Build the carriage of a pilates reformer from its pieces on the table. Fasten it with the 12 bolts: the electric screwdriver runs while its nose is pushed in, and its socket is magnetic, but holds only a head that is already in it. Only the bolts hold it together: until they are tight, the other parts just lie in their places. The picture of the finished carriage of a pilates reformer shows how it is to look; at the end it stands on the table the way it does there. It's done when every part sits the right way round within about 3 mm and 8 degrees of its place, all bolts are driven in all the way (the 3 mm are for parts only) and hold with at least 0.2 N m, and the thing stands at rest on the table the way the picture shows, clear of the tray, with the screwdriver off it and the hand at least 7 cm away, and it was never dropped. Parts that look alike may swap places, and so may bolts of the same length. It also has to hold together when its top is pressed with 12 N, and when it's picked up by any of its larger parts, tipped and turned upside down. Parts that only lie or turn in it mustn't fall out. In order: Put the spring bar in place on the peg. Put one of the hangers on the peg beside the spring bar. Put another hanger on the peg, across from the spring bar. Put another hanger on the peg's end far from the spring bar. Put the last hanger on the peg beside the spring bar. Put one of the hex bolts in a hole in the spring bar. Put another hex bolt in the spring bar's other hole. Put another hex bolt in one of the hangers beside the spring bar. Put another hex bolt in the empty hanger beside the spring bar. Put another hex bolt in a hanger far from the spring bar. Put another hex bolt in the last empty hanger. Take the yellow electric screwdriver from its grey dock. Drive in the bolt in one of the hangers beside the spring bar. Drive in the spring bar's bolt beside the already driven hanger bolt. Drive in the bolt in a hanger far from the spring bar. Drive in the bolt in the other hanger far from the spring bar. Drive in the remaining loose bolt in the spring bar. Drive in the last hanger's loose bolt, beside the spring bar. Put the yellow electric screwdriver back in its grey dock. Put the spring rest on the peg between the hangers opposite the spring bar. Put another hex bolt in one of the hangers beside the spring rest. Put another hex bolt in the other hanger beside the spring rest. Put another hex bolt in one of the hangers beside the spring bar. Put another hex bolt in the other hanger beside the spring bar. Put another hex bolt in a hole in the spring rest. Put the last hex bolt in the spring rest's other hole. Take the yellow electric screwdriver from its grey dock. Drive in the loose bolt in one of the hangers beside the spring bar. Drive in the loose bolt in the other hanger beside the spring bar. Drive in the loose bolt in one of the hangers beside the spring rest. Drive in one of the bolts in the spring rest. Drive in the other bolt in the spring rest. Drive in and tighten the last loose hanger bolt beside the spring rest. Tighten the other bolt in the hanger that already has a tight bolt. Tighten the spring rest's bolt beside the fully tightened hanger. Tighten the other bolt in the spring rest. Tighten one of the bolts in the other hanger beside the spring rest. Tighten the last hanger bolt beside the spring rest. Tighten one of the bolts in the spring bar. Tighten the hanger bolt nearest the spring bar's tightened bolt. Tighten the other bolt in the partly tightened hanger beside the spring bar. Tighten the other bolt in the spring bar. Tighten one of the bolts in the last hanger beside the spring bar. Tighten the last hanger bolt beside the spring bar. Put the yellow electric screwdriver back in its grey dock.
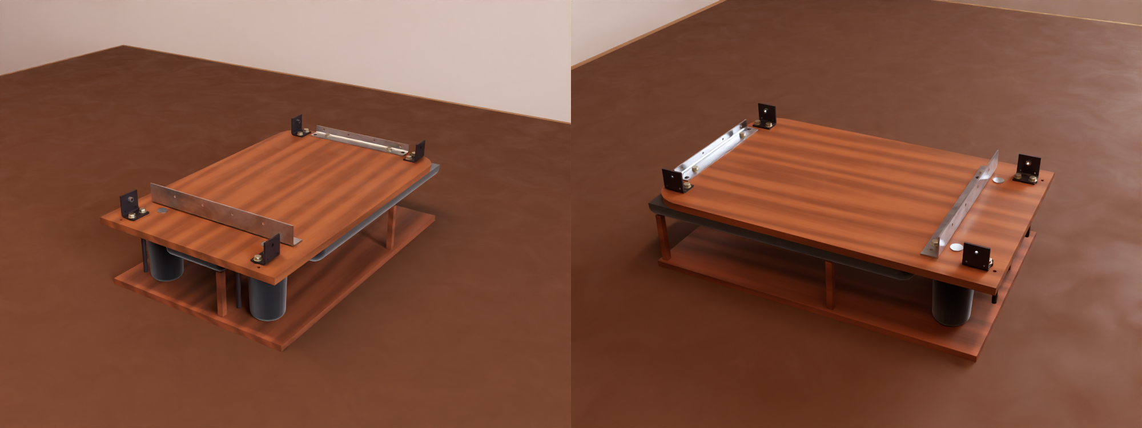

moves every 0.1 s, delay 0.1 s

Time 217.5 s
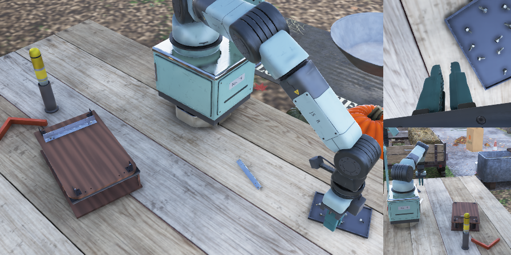C541 R587709396499600501571500570013e539606445

R547507515500499500500
R540509514500499500500
R528508510
R515507504499499500500
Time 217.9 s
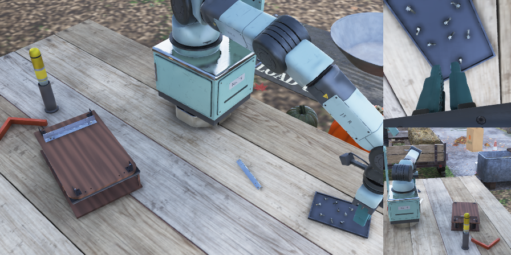C541 R607712402499600501570500571013e552617450

hold
R502502500
hold
hold
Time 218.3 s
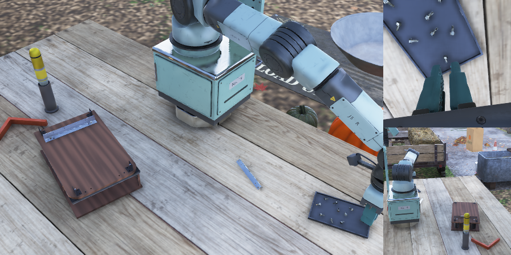C541 R611713403499600500569500572013e555620452

hold
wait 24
R498502502
R495504505500501500500
R492506507
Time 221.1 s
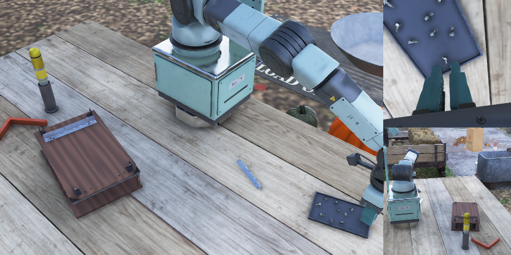C541 R610714403499600500569500572013e555620452

R492507507500501500500
R494508506
R496508504
R498507502
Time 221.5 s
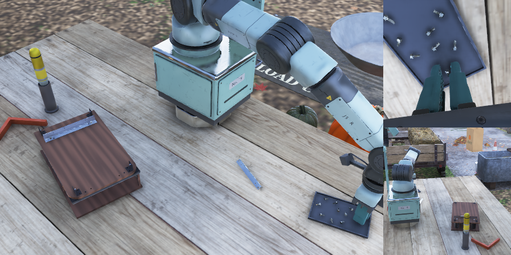C541 R608717406499600500570500571013e553617451

R499505501500501500487
hold
hold
hold
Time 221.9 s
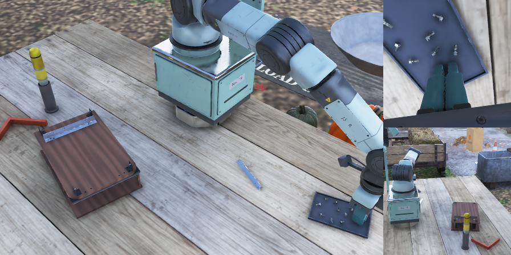C541 R607719406499600500571500570006e553617451

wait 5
Re503499502
hold
hold
R500500499
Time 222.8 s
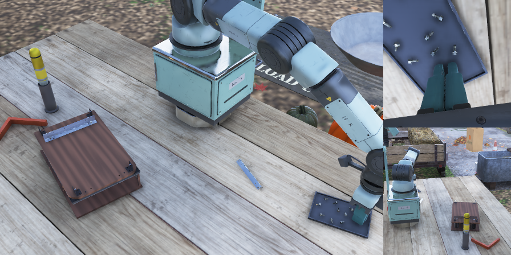C541 R607719406499600500571500570006e554617451

hold
R500498500
R499495500
R492490499500502500500
R483486497500506500500
R471484496500511500500
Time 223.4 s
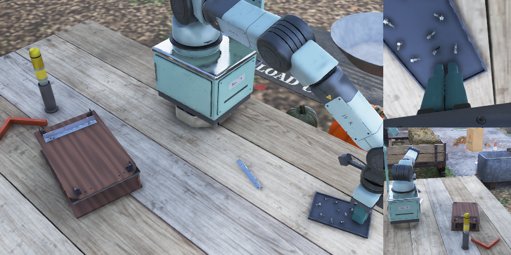C541 R606717406499600500572500570006e553615451

R460487497501515500500
R452489498501517500500
R450489499501518500500
R449489499500519500500
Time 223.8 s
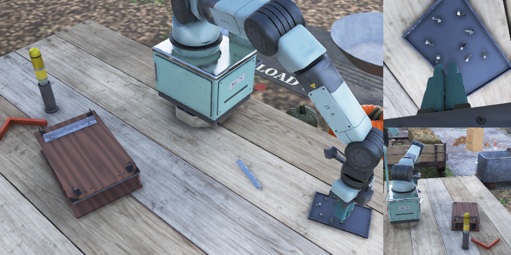C541 R591711405500600501584500555006e544602448

R449489500500519500500
R449489502500518500500
R449489504501518500500
R450491506501519501500
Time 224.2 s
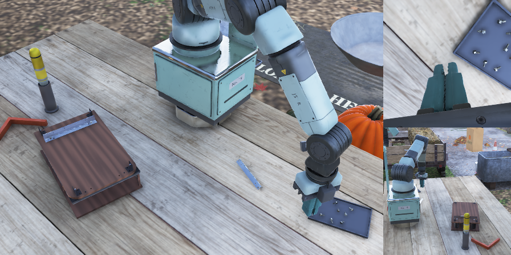C541 R570707405500600500595500531006e532589448

R449492508500519501500
R448493510500519500500
R449494512500518500500
R450494514500519500500
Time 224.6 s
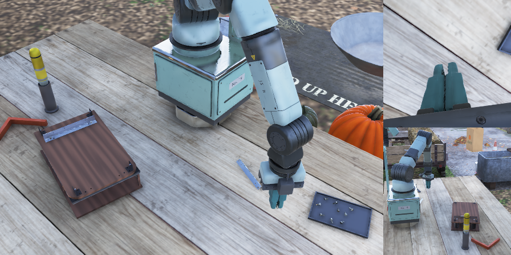C541 R550703408500600501600500505006e522580450

R451493516500519500500
R451493517501519500500
R451494519501518500500
R450494521501519500500
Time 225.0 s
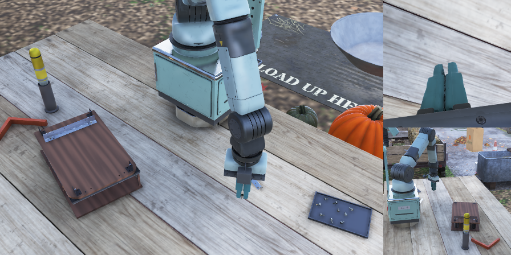C541 R529701414500600501598500478006e513572453

R452495521500519501500
R451496521500519501500
R450496522500519500500
R451495521500519500500
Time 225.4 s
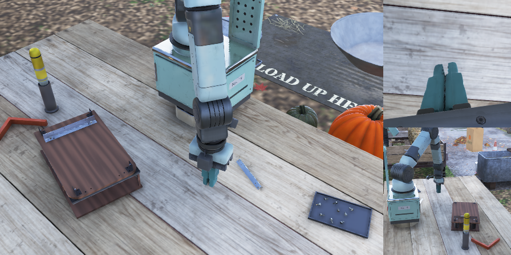C541 R509699423500600501588500453006e503566457

R454496522500518500500
R454496523500518500500
R453496524501518500500
R451497524501519500500
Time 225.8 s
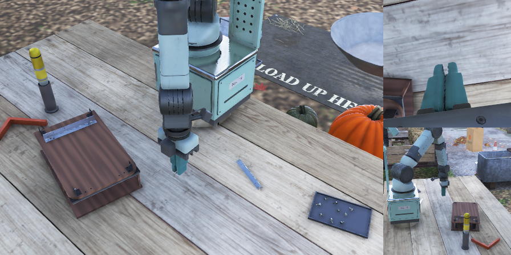C541 R490697432501600500573500432006e491562462

R453499525500519500500
R453500525500519501500
R454500526500519501500
R455501526500518500500
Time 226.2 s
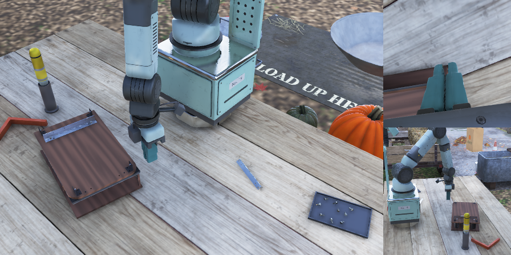C541 R470696442501600501552500414006e478560467

R456502528500518500500
R463504525500515500500
R472507520500512500500
R483509512500508500500
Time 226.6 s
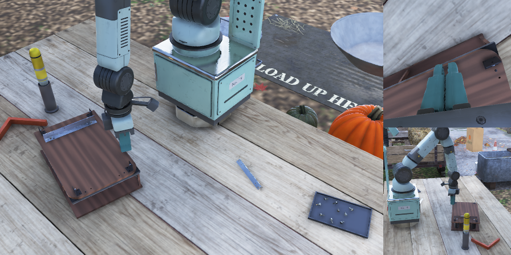C541 R453697452501600500529500404006e466560474

R493509505
R499507502
R500504500500500500514
R500502500500500500508
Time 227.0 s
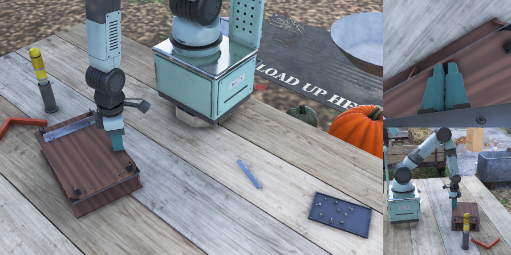C541 R448700456501600500522500402006e462563474

hold
hold
hold
R499499499
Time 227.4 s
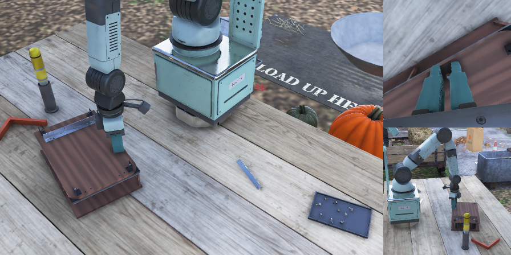C541 R448701456501600500522500402014e461563474

R496499498
R492498497
R490498498
R491498498
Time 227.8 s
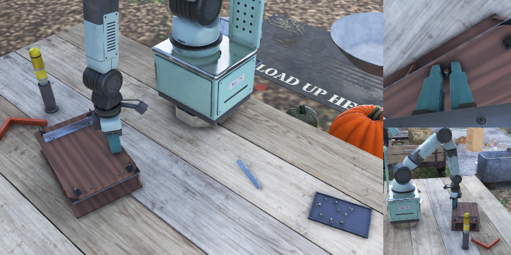C541 R446700455501600500522500402014e461563474

R493499498500499500500
R496499498
hold
hold
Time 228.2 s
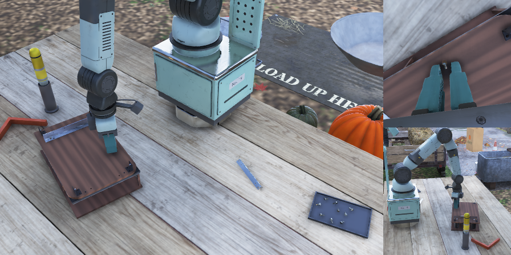C541 R444700454501600500523500403014e459563475

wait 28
R500500500500500501500
R500500500499500504500
R501500499498500509500
R501500500497500516500
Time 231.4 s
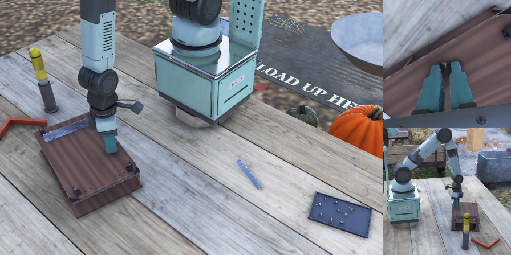C541 R443700454499600500523500403014e461563475

R502499500495499521500
R502498500494499524500
R501497501494499526500
R500497501494500527500e584533460
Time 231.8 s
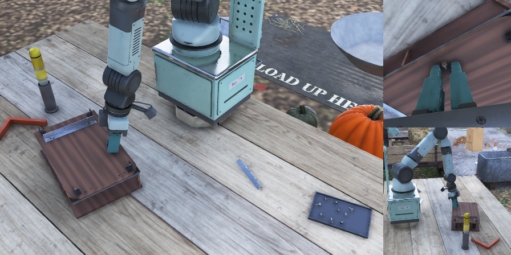C541 R444699454473596493524500403014e482564462

R500497501493500527500
R500497500493500527500
R501497501494500528500
R501498500494500528500
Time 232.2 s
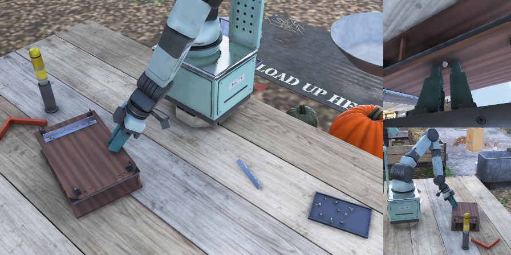C541 R444698455440579485524500403014e513579448

R502498501494500526500
R502498501494500524500
R502499501495500520500e558563516
R502500501495499517500
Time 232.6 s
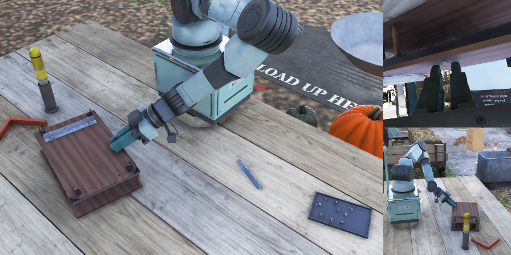C541 R444697455416551479524500403014e544606447

R501501501496500514500
R501501501497500512500
R501501501498500510500
R501501501499500507500
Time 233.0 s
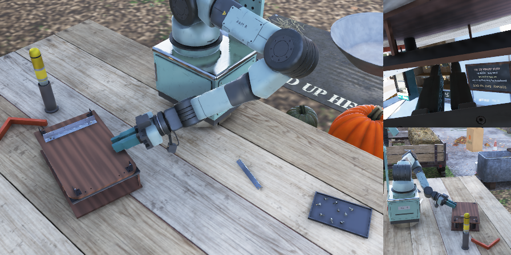C541 R445697455408531477525500403014e560626455

R501501501499500504500
hold
hold
hold
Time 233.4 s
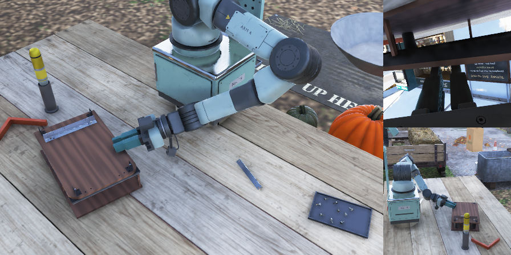C541 R445697455406524476525500403014e563632458

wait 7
R500500500500500500486
hold
R500499499
hold
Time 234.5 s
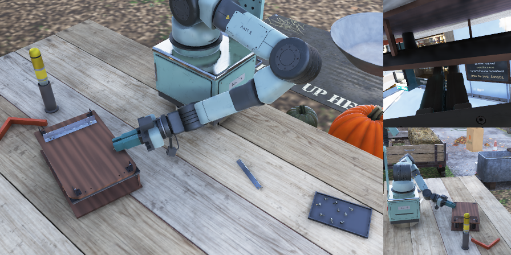C541 R445697455406524476525500403007e563632458

hold
R500499500501500498500
R500498500501500496500
R499496499503500489500
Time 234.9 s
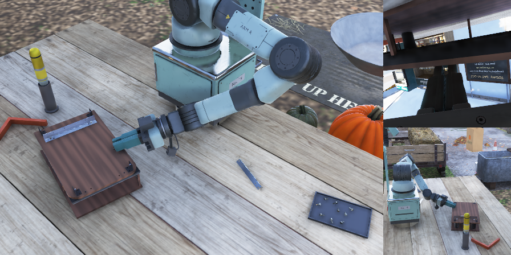C541 R445697455406525476525500403006e563631457

R498496499505500481500
R497496500507501473500
R498497500508501468500
R497496500508500466500
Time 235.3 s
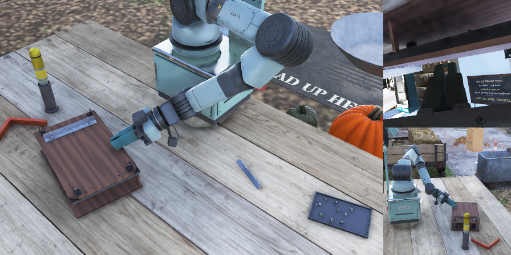C541 R445696455415548479524500403006e549609449

R497496500508499466500
R495496502509499468500
R492494506509497469500
R485492515509494476500
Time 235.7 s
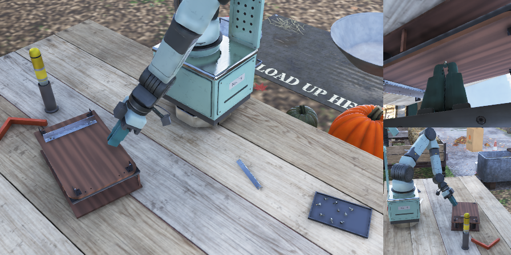C541 R444694455446583487524501403006e509572453

R478490523508491481500
R475491528508490485500
R474492530506489488500
R474494530505489490500
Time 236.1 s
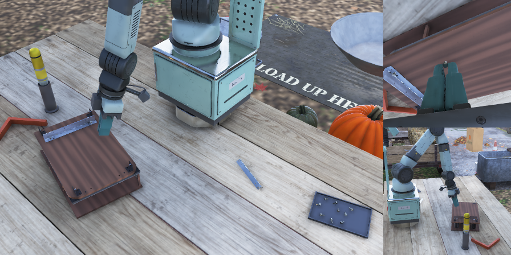C541 R436691463473596494535504406006e477556472

R474497531505489490500
R473499531505490490500e453501553
R472501533504490489500
R473503533503490489500e461510549
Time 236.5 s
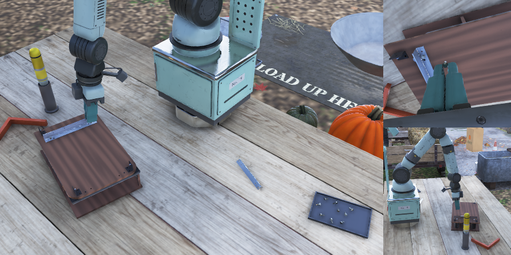C541 R426689476488599498550504414006e456554494

R478505527502492492500
R485504519501495495500
R493503510
R497501504
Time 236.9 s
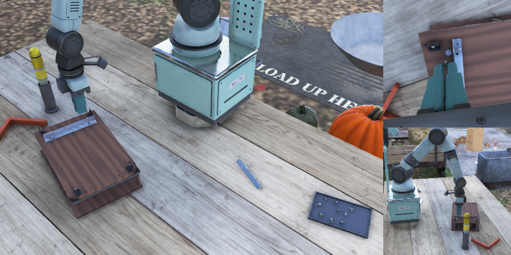C541 R417691486500600500560500420006e443558509

hold
hold
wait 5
R500500500500499500500
hold
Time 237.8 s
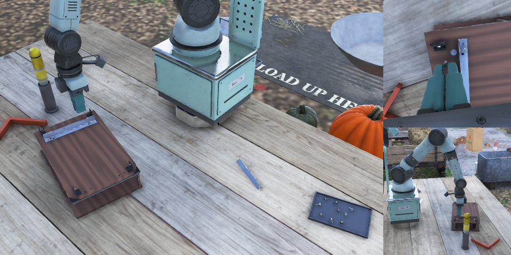C541 R416691487500600500560500420006e443558510

hold
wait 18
R501503500
R502507501
R503512503
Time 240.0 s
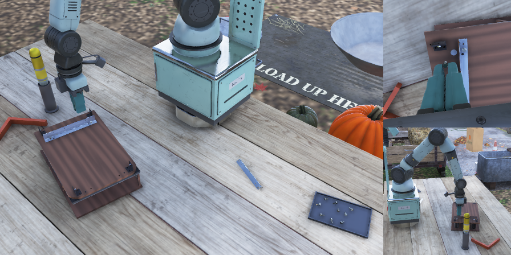C541 R416691487500600500561500421006e443558510

R504516504
R504515503
R504511503
R502506501
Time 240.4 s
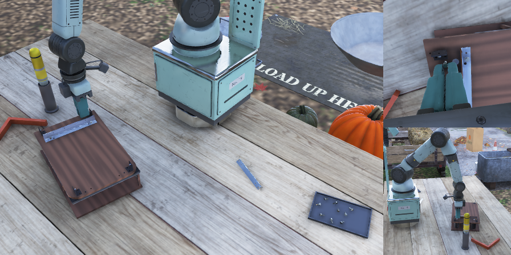C541 R418697489501600500561500421006e440562508

R501503501
hold
R501501500
hold
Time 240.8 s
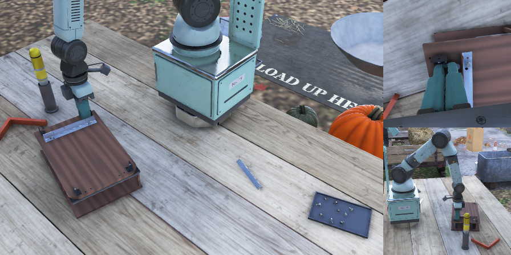C541 R418699489500600500561500421006e439563507

R500502500
hold
R500502500
hold
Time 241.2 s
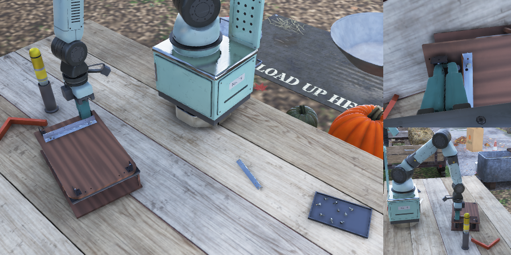C541 R418699489500600500561500421006e439563506

hold
hold
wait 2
Re502499494
hold
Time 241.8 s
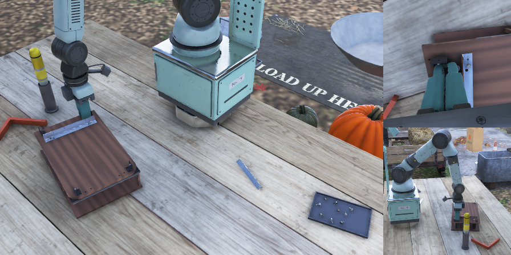C541 R419699489501600500561500421006e439563506

hold
hold
hold
R500501500
R500502500
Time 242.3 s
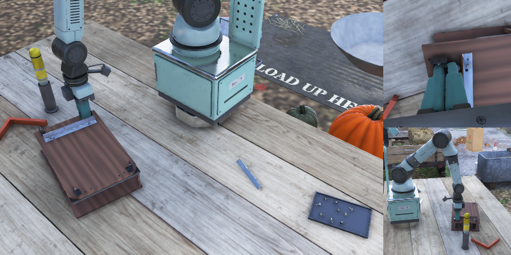C541 R418699489500600500561500421006e440563505

R500502500
hold
R499501500
hold
